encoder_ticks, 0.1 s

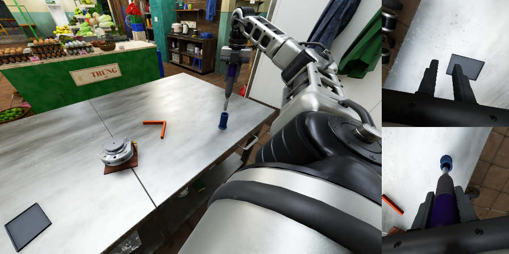R joints 105 84 -83 63 -98 110 48, 344 -635 274, 0 1 -100, -94 -34 0, 31. L joints 98 46 -99 99 -85 86 -27, 460 210 171, 0 0 -100, 98 18 0, 24. Torso joints 378. Base. Head -50 40. Camera 95 -65 500, 49 -59 -64, -77 -64 0
3246,3004,1099,2770,929,3303,2595,31,3166,2575,917,3177,1079,3026,1736,24,378,0,0,2048,1479,2504

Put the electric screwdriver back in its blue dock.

3242,3008,1098,2775,932,3298,2597,21,3166,2576,917,3178,1079,3026,1736,24,378,0,0,2048,1481,2504
